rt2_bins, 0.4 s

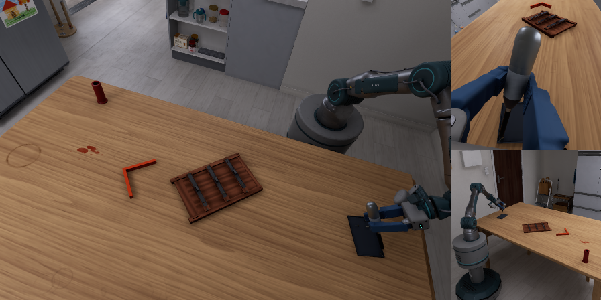R 620 109 129, 24 -80 -56, -95 -6 -32, 29. Base. Camera 1109 -304 887, -60 -12 -79, -31 95 9

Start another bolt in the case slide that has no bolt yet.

0 107 118 97 181 112 93 254 128 128 128
